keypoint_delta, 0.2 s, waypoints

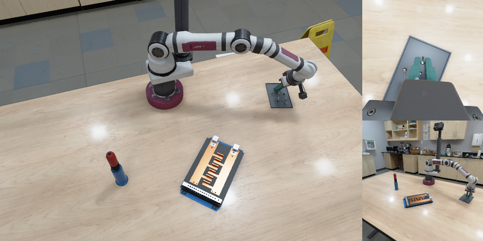R 428 954 867, -13 89 43, 96 0 29, 8. Camera 972, -2 81 59, 100 2 0

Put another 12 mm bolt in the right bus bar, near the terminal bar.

R500492497508500501493500497
